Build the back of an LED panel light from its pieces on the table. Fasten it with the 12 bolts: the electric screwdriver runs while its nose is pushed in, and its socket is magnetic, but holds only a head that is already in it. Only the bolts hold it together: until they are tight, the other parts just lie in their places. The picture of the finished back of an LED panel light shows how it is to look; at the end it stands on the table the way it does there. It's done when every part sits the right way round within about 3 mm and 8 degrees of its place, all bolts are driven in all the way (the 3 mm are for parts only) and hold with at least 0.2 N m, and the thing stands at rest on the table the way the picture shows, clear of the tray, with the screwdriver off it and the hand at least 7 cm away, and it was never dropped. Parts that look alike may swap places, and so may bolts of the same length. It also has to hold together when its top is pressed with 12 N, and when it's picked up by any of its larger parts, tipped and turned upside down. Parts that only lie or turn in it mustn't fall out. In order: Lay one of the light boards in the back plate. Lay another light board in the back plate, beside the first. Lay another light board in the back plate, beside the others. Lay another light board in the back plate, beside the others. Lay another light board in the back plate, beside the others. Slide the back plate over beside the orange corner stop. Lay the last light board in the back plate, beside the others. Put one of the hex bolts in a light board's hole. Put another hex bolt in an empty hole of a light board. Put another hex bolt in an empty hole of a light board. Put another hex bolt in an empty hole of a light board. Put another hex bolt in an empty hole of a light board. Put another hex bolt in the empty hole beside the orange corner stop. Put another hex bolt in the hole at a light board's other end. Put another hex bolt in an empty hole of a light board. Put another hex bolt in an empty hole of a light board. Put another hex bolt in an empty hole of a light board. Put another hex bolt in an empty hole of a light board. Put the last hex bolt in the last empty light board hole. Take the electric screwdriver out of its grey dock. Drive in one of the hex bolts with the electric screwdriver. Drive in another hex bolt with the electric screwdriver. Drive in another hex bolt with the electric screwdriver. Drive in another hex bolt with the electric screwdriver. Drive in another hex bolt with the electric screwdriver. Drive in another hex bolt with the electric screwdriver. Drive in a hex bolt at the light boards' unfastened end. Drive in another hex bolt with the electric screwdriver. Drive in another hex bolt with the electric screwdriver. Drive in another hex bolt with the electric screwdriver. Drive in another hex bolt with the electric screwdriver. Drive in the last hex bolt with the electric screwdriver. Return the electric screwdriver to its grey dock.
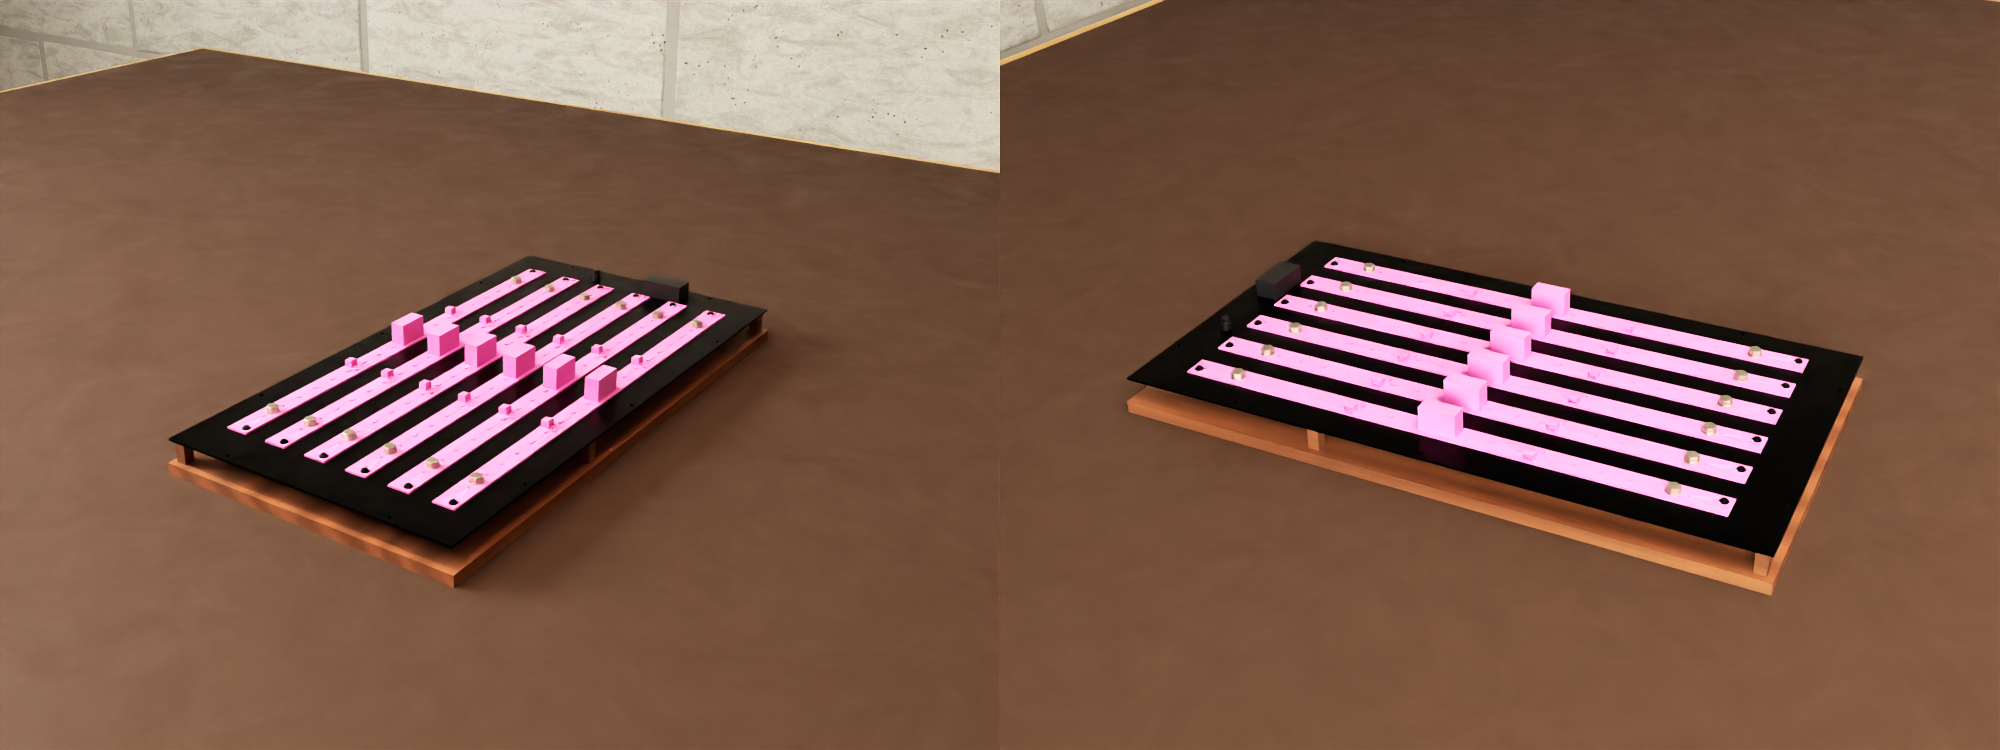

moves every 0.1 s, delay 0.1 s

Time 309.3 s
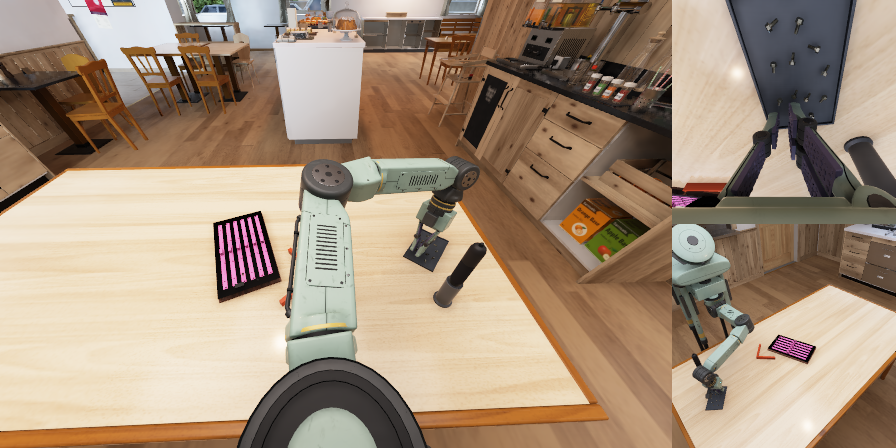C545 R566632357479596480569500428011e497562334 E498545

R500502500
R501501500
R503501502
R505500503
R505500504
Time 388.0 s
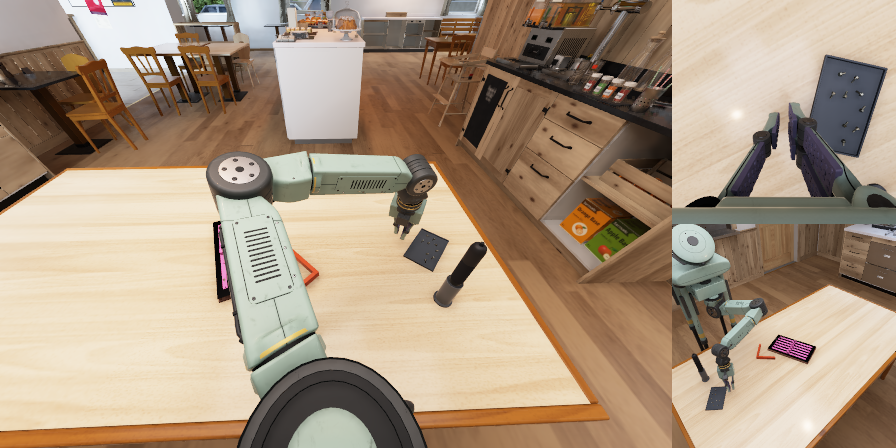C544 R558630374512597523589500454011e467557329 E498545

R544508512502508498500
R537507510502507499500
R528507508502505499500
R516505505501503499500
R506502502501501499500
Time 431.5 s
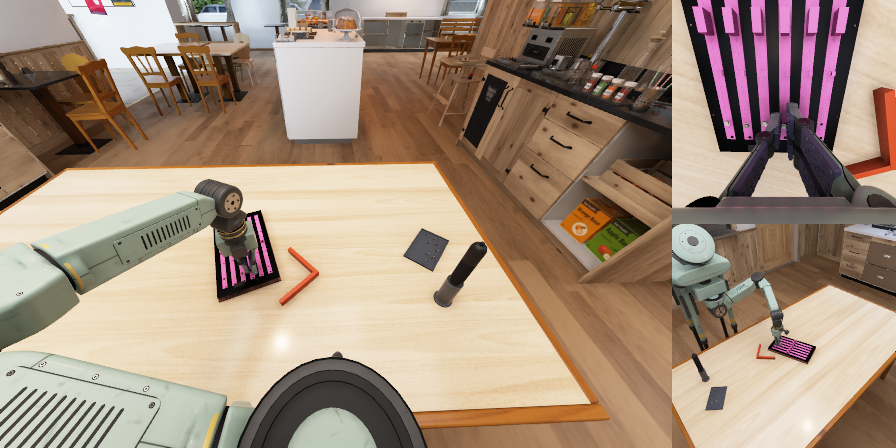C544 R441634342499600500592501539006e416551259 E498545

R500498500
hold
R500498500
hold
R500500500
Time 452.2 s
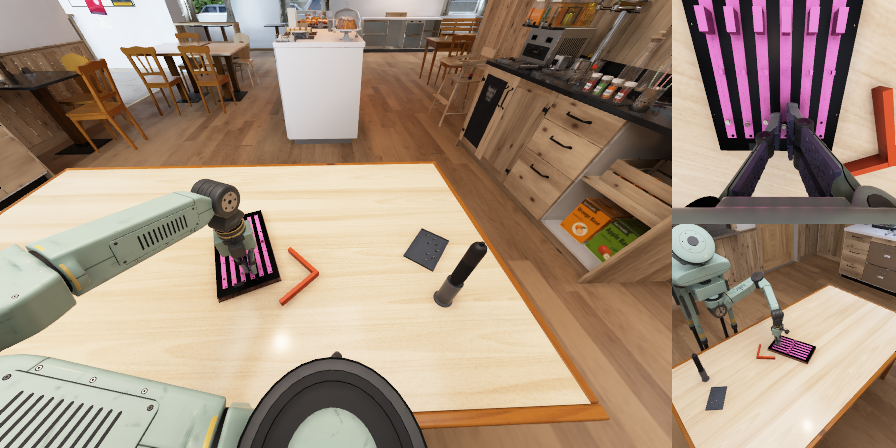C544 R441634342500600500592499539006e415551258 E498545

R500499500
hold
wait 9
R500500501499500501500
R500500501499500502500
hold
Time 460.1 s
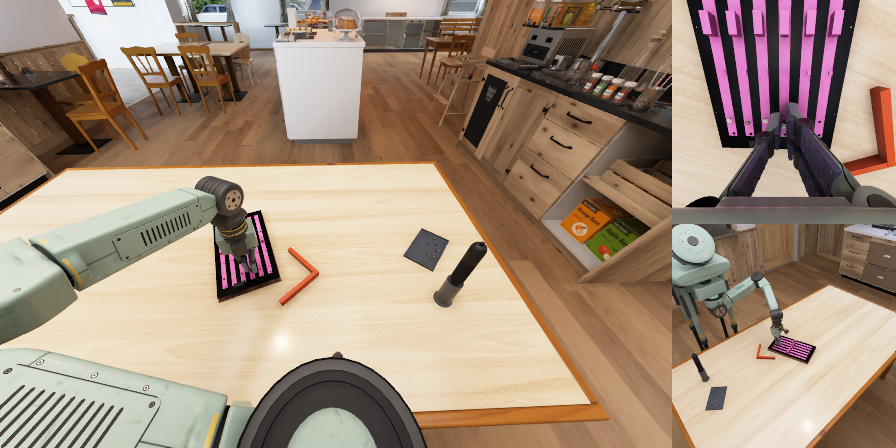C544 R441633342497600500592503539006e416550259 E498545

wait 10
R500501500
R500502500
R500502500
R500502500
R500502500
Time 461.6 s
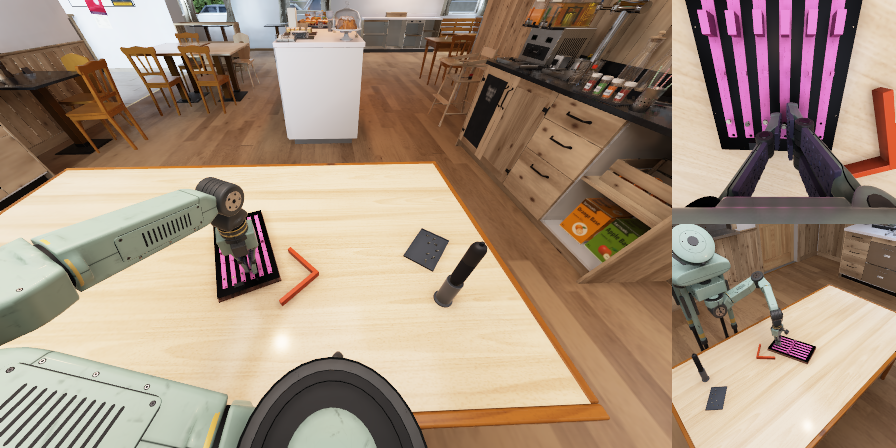C544 R441634342497600500592502539006e416550259 E498545

R500502500
hold
R500502500
R500502500
R500500500
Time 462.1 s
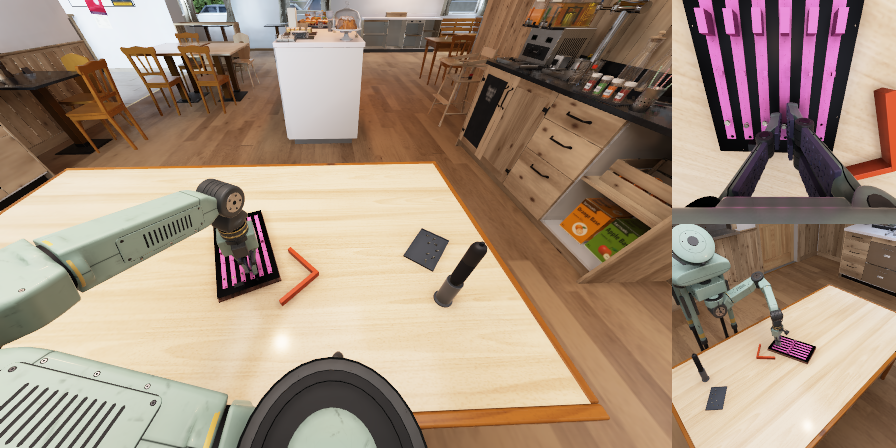C544 R441634342497600500592502539006e416550259 E498545

hold
hold
hold
hold
hold
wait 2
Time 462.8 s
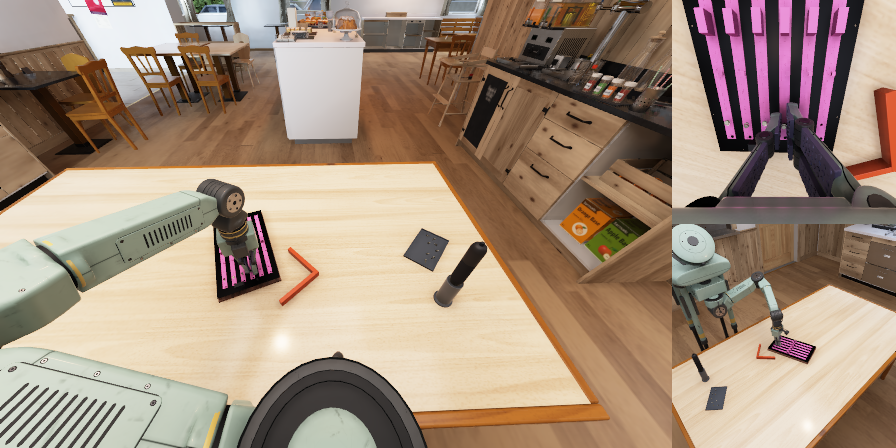C544 R441634342497600500592502539006e416550259 E498545

hold
hold
R500501500
R500502500
R500503500
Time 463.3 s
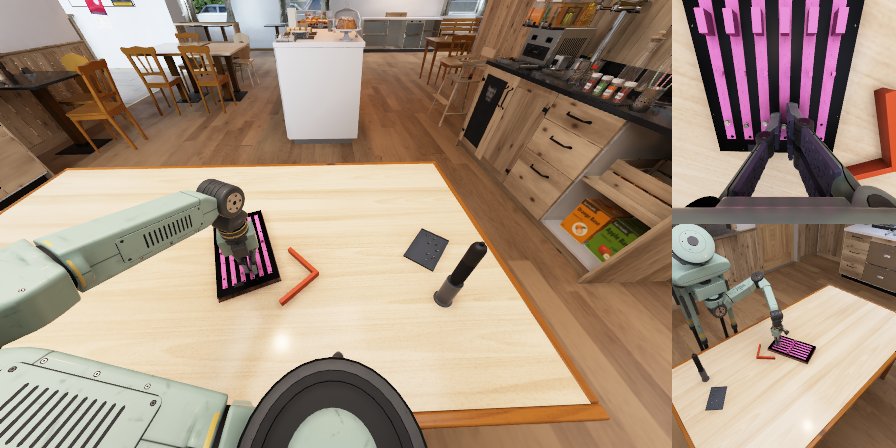C544 R441635342497600500592502539006e416550259 E498545

R500504500
R500500500
hold
hold
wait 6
R500499500
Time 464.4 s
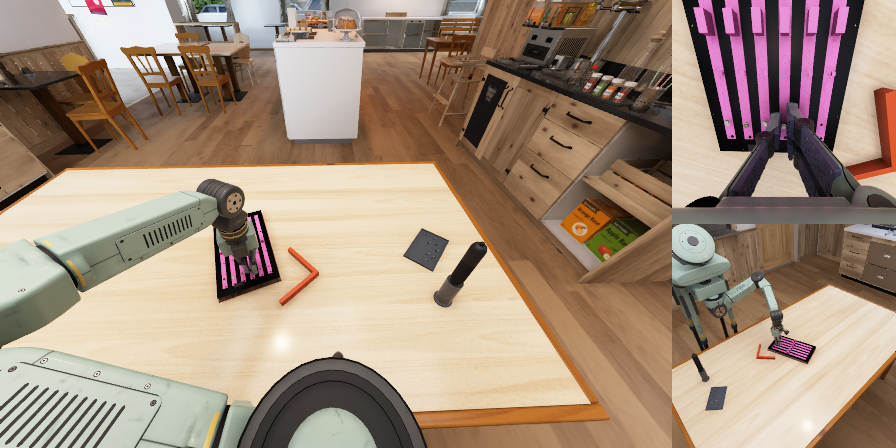C544 R441634342497600500592502539006e416550259 E498545

R500498500
R500498500
hold
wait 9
R500500499
R499500499501500499500
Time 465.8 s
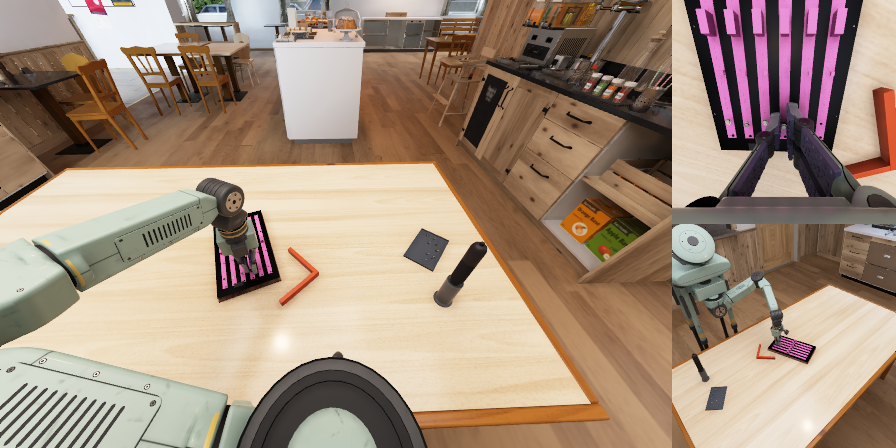C544 R441634342497600500592502539006e416550259 E498545

hold
hold
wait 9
R501500499
R501501499499500499500
R500502500
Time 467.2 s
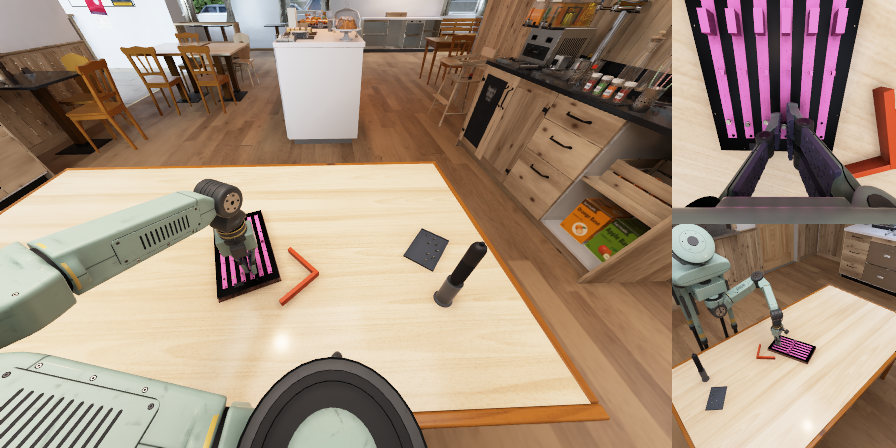C544 R441634342498600501592501539006e416550258 E498545

R500503501
R500500500
hold
hold
hold
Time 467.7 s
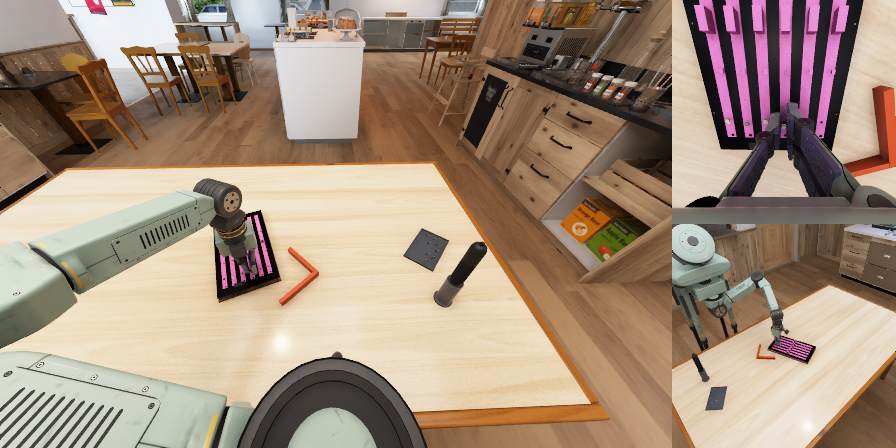C544 R441634342499600500592501539006e416551258 E498545

hold
hold
hold
hold
hold
R500499500
R500498500
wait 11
R500500501
hold
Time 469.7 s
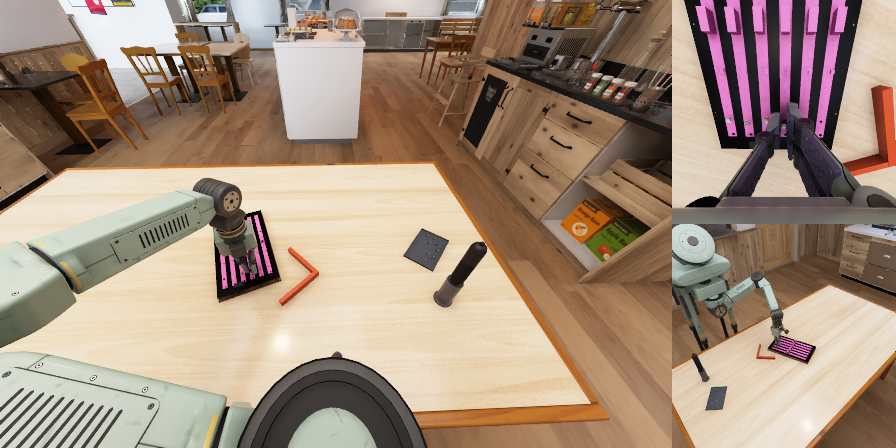C544 R441633342499600500592501539006e416550258 E498545

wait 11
R500501500
R500502501
R500502501
R500502501
R500502500
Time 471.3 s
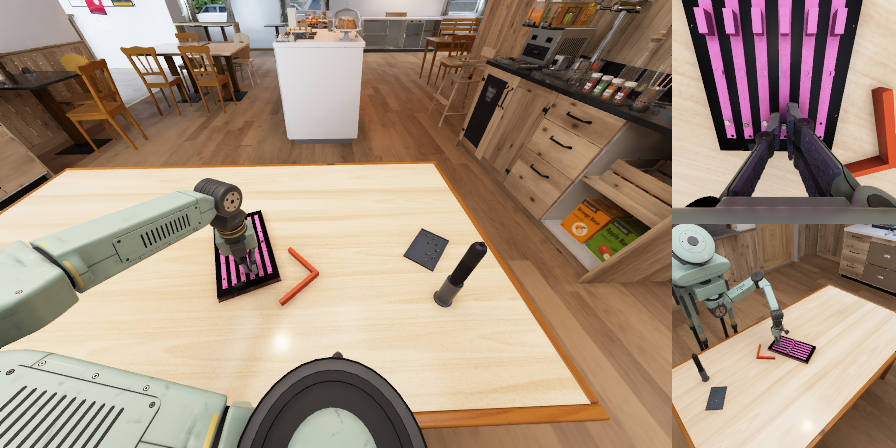C544 R441634342499600500592501539006e416551259 E498545

R500502500
R500502501
R500503501
R500500500
hold
hold
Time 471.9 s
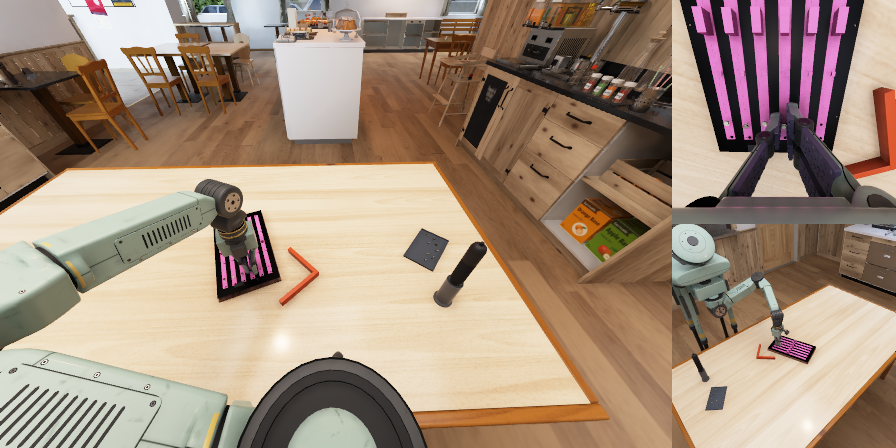C544 R441635342499600500592501539006e416551259 E498545

hold
hold
hold
hold
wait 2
R500501500
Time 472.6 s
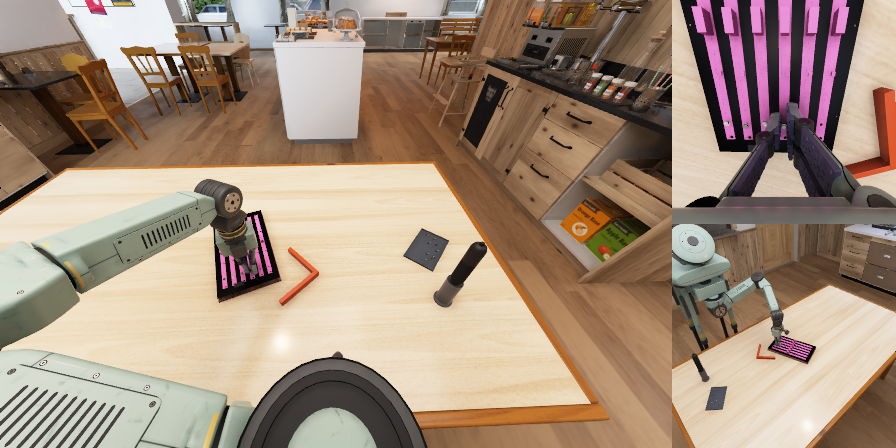C544 R441635342499600500592501539006e416551259 E498545

R500502500
hold
R500503500
R500504500
R500500500
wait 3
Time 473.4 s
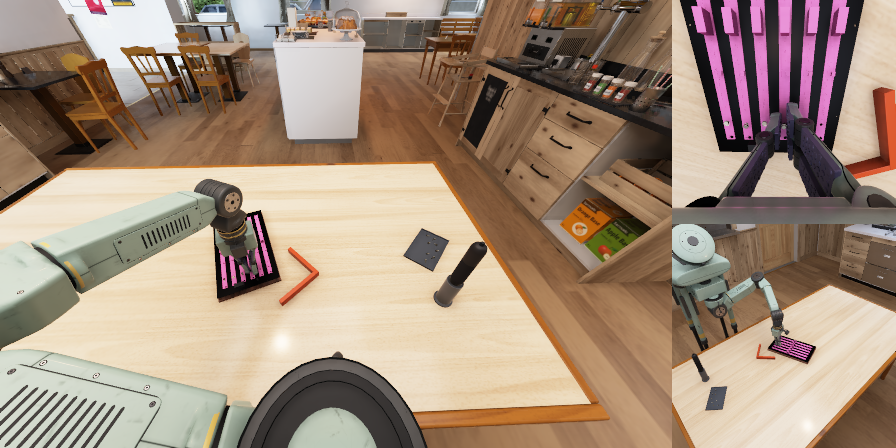C544 R441634342499600500592501539006e416551259 E498545

hold
hold
hold
hold
hold
R500499500
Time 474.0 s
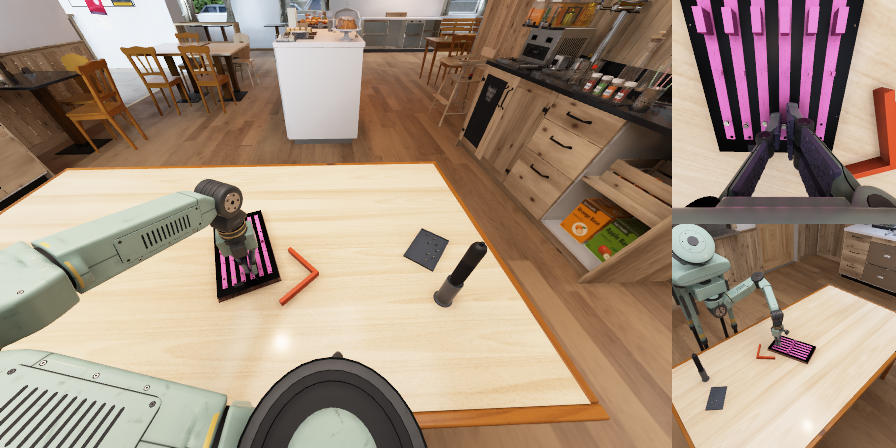C544 R441634342499600500592501539006e416551259 E498545

R500498500
R500498500
hold
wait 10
R501500499499500500500
hold
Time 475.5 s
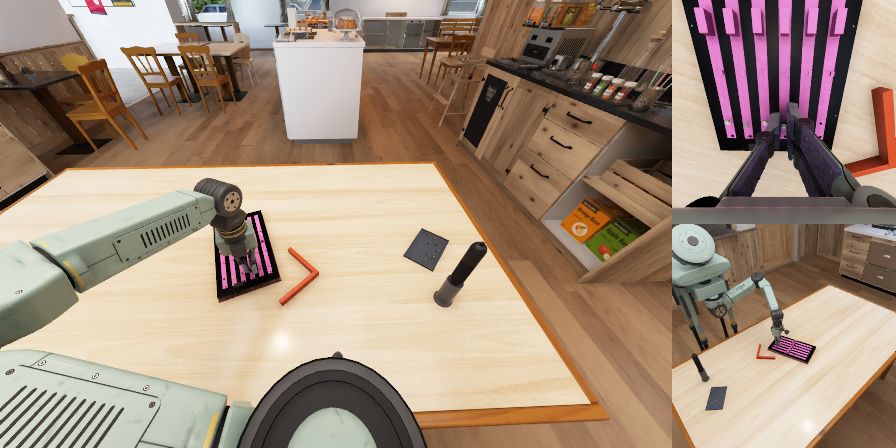C544 R441634342499600499592501539006e416551259 E498545

hold
hold
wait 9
R500500500501500500500
R500501500
R499502500
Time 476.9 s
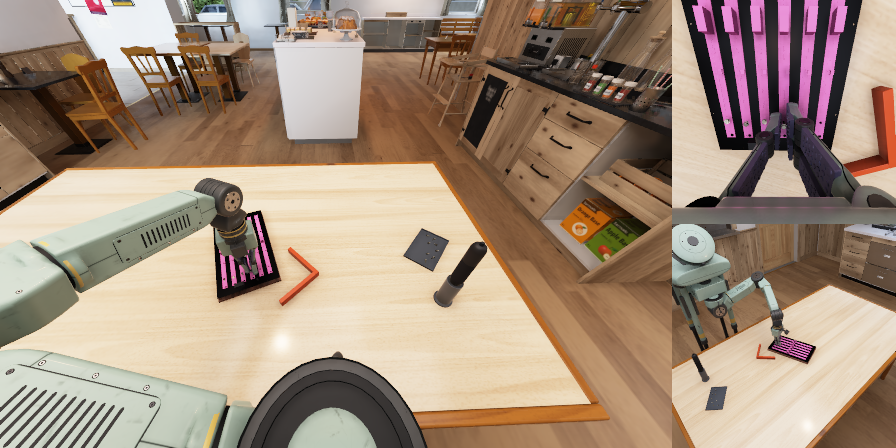C544 R441634342499600500592501539006e416551258 E498545

hold
R500500500
hold
hold
hold
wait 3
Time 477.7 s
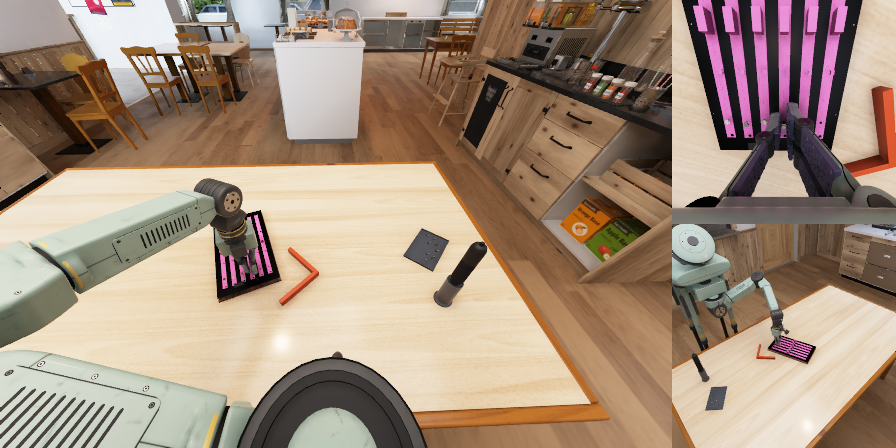C544 R441634342499600500592501539006e416551258 E498545

hold
hold
R499499500
R499498500
hold
hold
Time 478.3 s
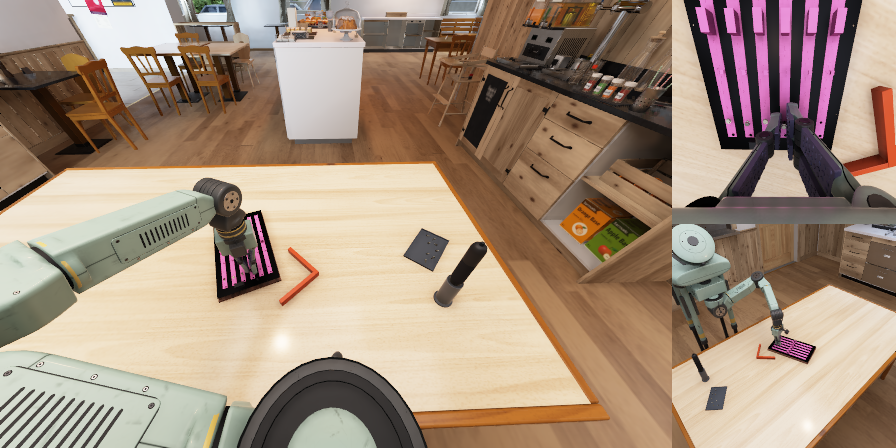C544 R441633342499600500592501539006e416550258 E498545

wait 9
R500501500
hold
R501502500
R501502500
R500502500
R500503500
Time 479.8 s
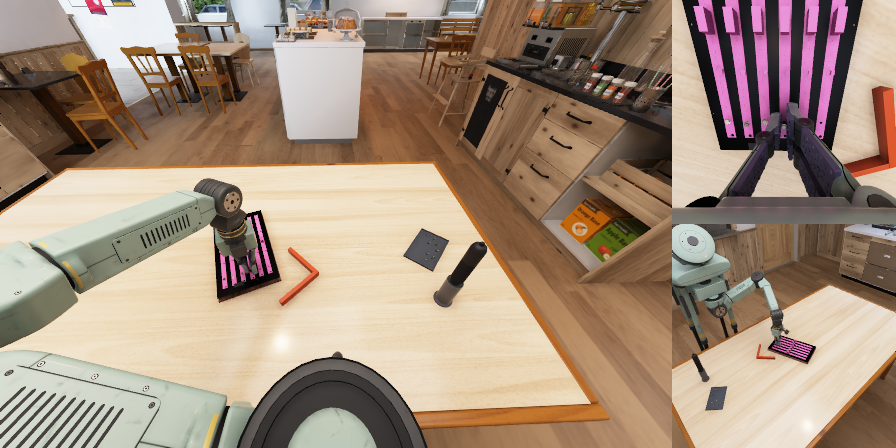C544 R441634342499600500592501539006e416551259 E498545

R500500500
hold
hold
hold
hold
hold
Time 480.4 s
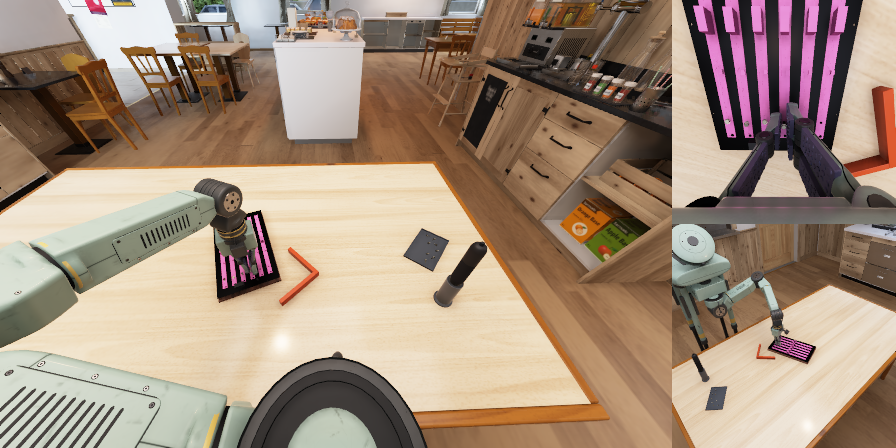C544 R441634342499600500592501539006e416551258 E498545

hold
hold
hold
R500499500
hold
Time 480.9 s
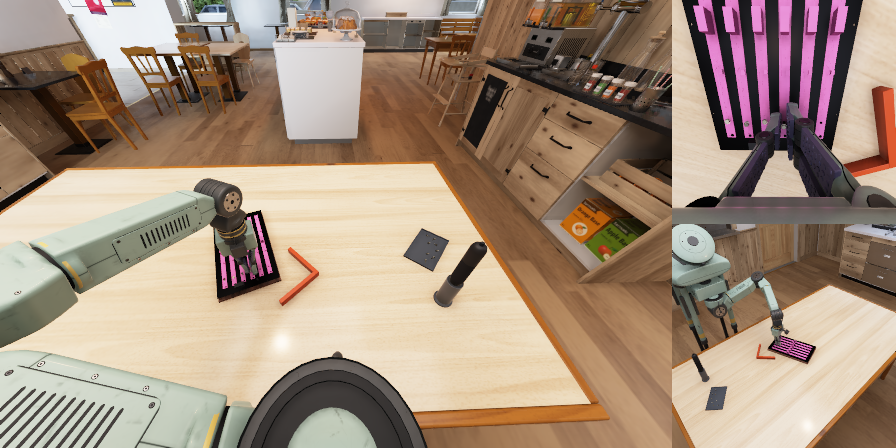C544 R441634342499600500592501539006e416551258 E498545

R499499501
hold
R500500500
hold
hold
hold
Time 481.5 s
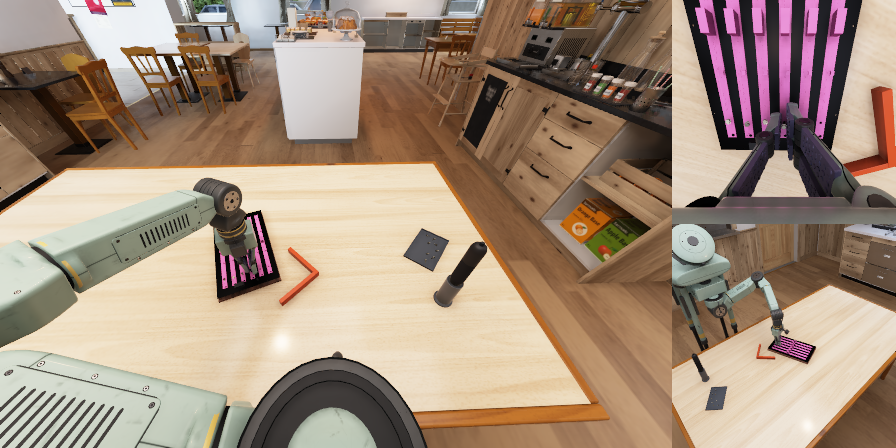C544 R441634342499600500592501539006e416550258 E498545

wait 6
R500500500499500500500
R500500500498500501500
hold
hold
hold
hold
hold
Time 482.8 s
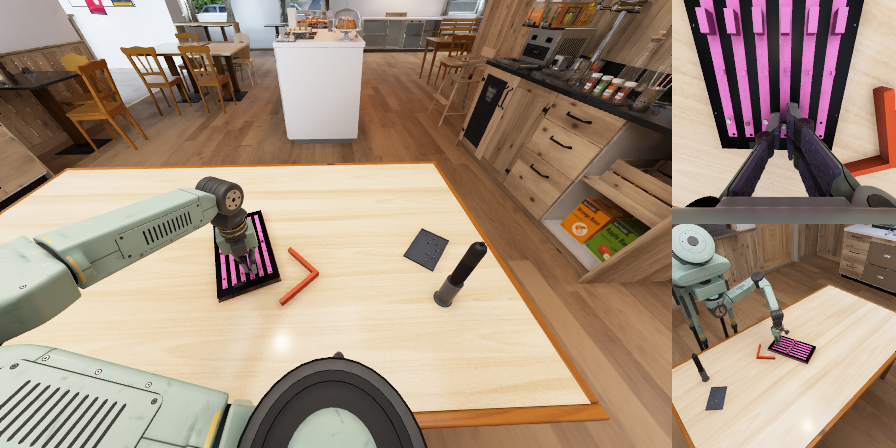C544 R441634342498600498592502539006e416550260 E498545

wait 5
R500501500
hold
R500502501
hold
R500502500
hold
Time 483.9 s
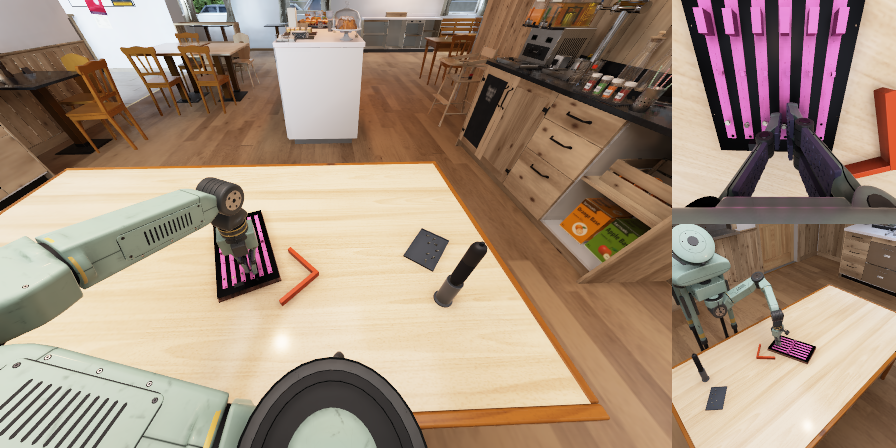C544 R441634342498600498592502539006e416550260 E498545

R500502500
R500502500
R500500500
hold
hold
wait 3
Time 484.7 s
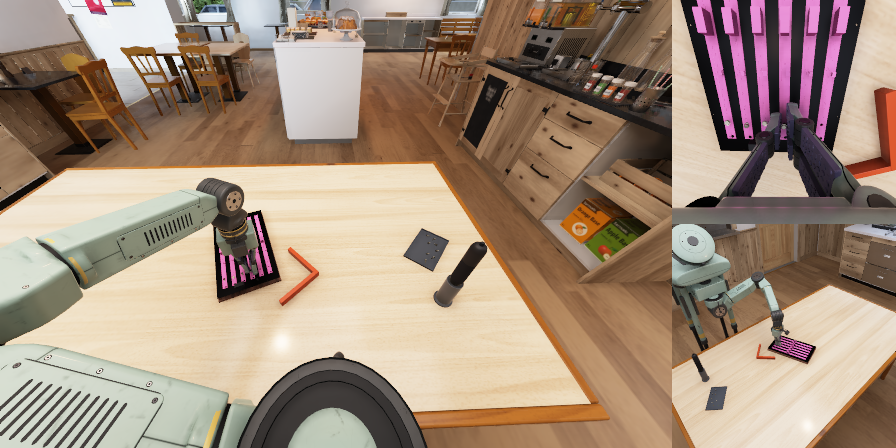C544 R441634342498600498592502539006e416550260 E498545

hold
hold
hold
hold
R500501499
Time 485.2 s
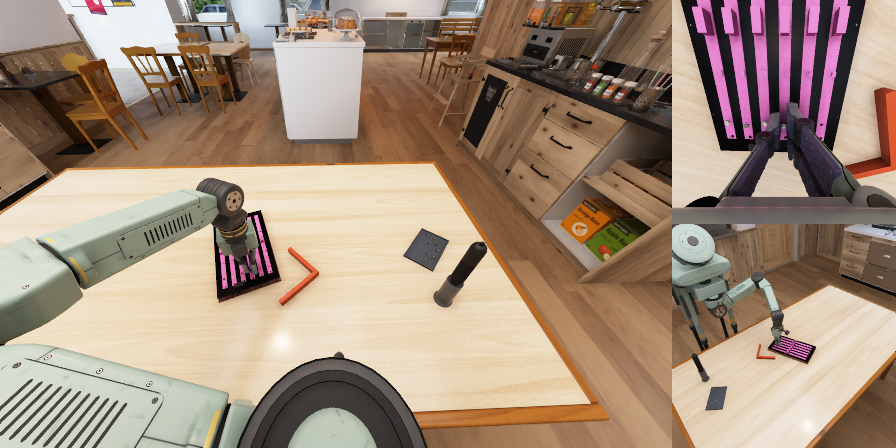C544 R441634342498600498592502539006e416550260 E498545

R500502499
hold
R500500500
hold
hold
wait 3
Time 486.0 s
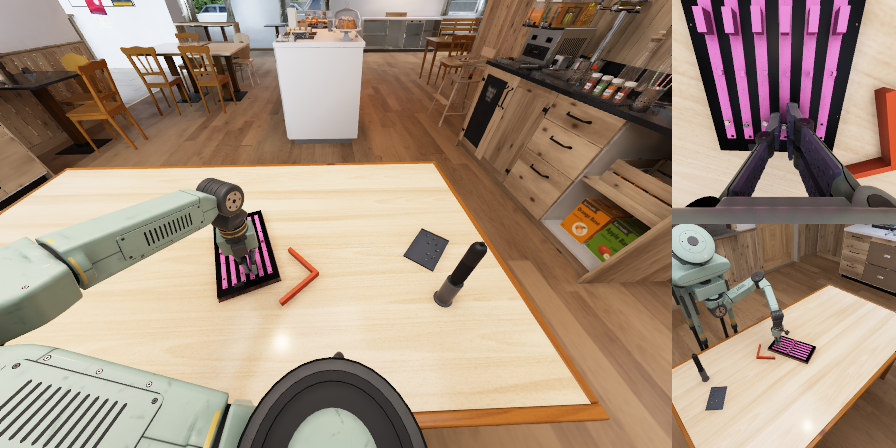C544 R441634342498600498592502539006e416550260 E498545

hold
hold
hold
hold
R500498500
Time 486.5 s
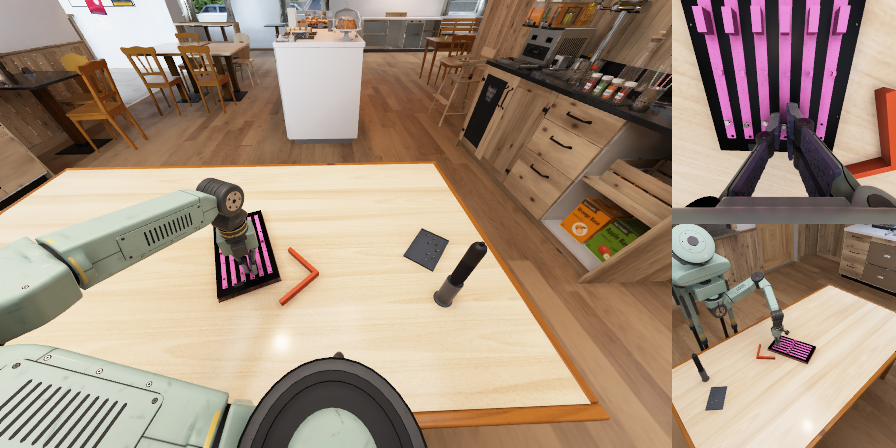C544 R441634342498600498592502539006e416550260 E498545

hold
hold
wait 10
R500500500501500500500
hold
hold
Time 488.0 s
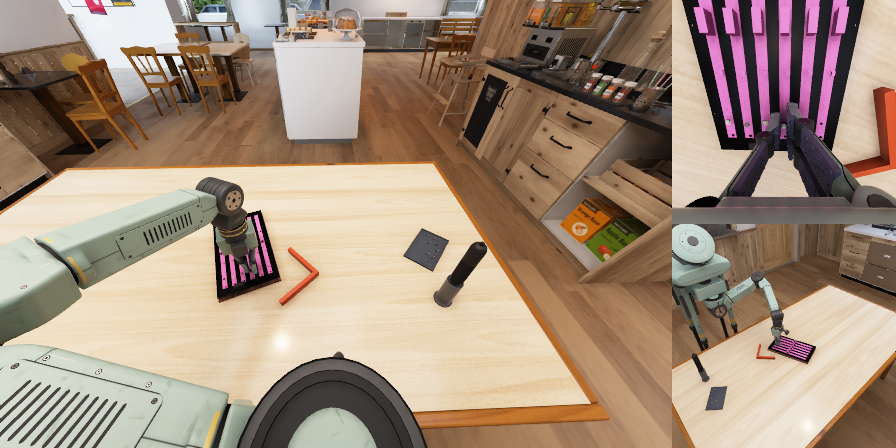C544 R441634342498600499592502539006e416550259 E498545

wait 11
R501501501
hold
R501502500
R500500500
hold
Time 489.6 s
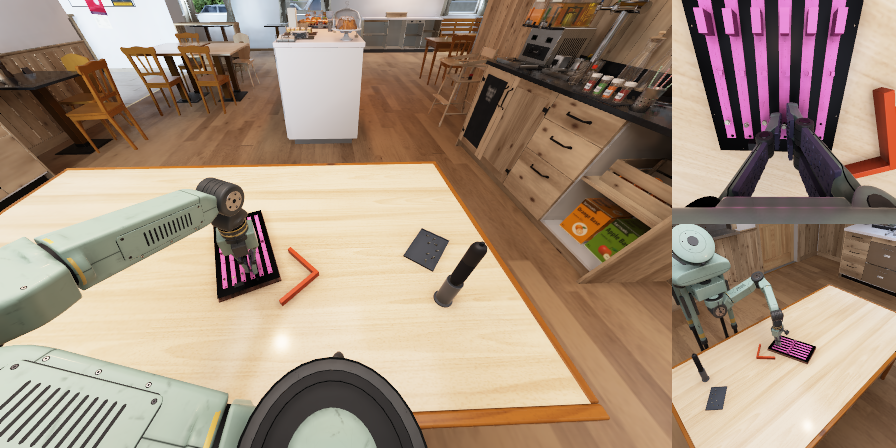C544 R441634342498600499592502539006e416550260 E498545

hold
hold
hold
hold
hold
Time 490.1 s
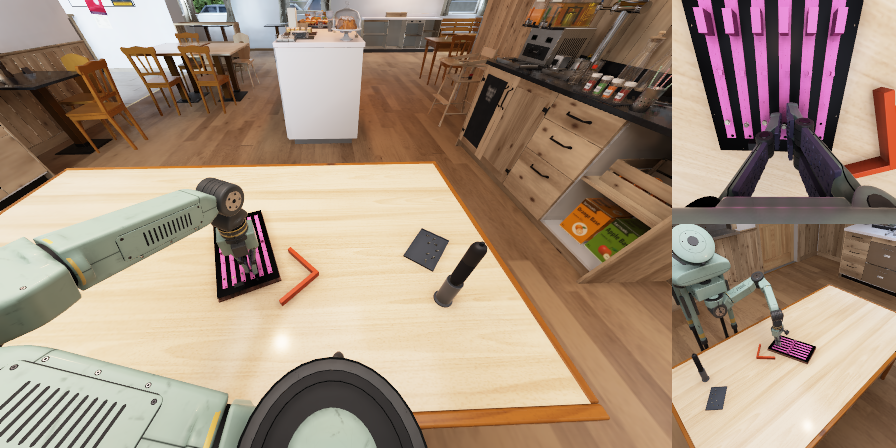C544 R441634342498600499592502539006e416550260 E498545

hold
hold
R500499500
R500498500
hold
hold
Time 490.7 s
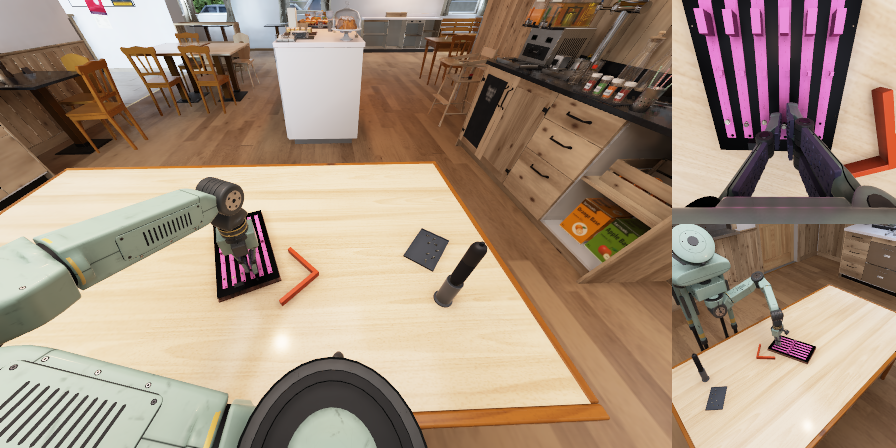C544 R441634342498600499592502539006e416550259 E498545

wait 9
R500500499501500500500
hold
R500500500501500500500
hold
hold
